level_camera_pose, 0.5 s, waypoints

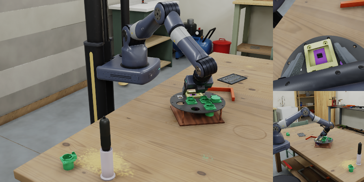R 247 567 1386, -8 73 68, 99 0 11, 79. Base. Camera 652, -1 38 93, 100 2 0
R562642596492573568599500511079 B500500500

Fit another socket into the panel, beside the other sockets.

R568635614489584553592488538055
